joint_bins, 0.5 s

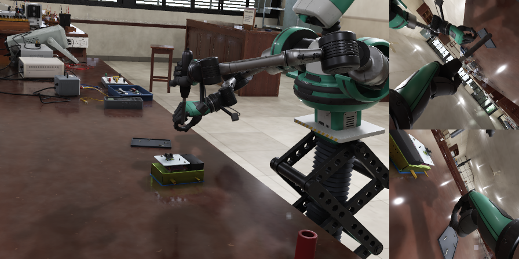R joints 47 55 -65 126 -7 -65 51, 531 -156 86, 52 -26 -82, 83 38 40, 0, tips 18 40 106, 19 53 108, 7 44 69, -10 41 62, -21 40 56. L joints 118 35 -121 76 18 51 -16, 632 0 302, 65 -75 -10, 76 63 19, 0, tips 36 -63 103, 20 -36 70, 5 -35 70, -9 -30 67, -21 -29 65. Torso joints 212. Base. Camera 1105 1400 540, -37 -89 -26, -93 36 8

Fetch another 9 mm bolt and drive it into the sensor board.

136 121 107 132 97 145 100 0 128 128 128 128 128 128 128 128 128 128 128 128 128 128 128 128 128 128 128 128 128 128 0 128 128 128 128 128 128 128 128 128 128 128 128 128 128 128 128 128 128 128
